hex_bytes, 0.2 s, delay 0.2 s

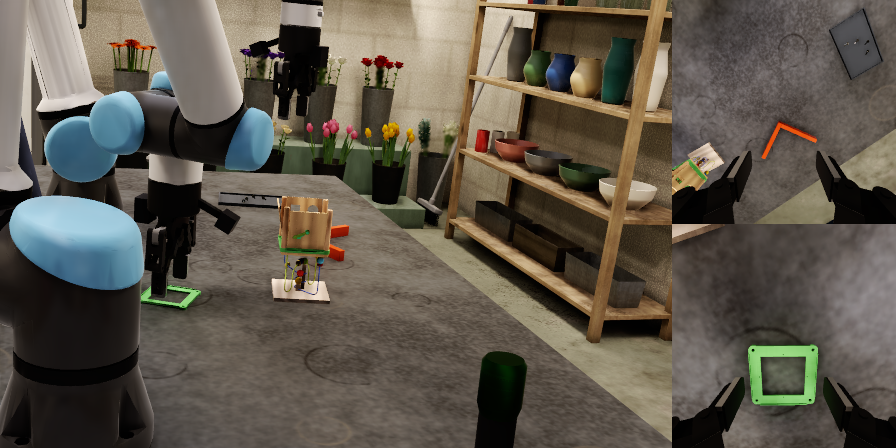R -205 407 1115, 0 100 0, -16 0 -99, 81. L -61 188 1493, 0 100 1, 40 -1 92, 68. Camera 439, 3 26 97, 100 -10 0

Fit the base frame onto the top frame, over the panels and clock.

80080583C800800800119800800800800800800330
